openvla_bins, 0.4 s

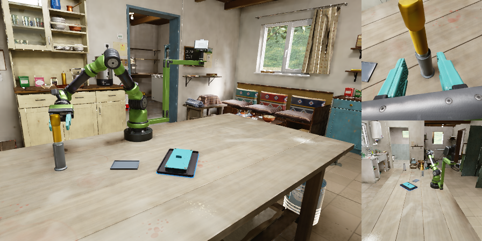R -517 26 916, 28 68 -68, -94 5 -33, 50. Camera 438, 3 -97 -25

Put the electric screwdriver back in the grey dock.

127 126 131 128 128 128 136
